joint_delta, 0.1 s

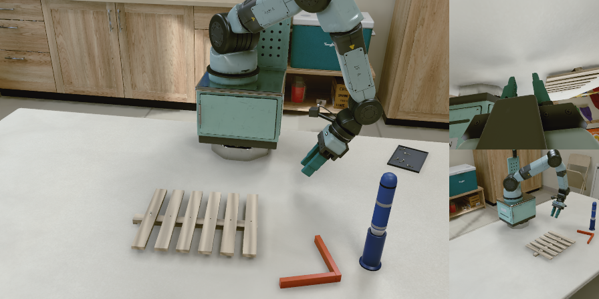R joints -40 57 24 114 -48 56 9, 221 214 76, 3 -55 -83, 100 5 1, 35. Camera 1276 149 682, -87 -14 -47, -16 99 1

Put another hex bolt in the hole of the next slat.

R466501530478529480535500
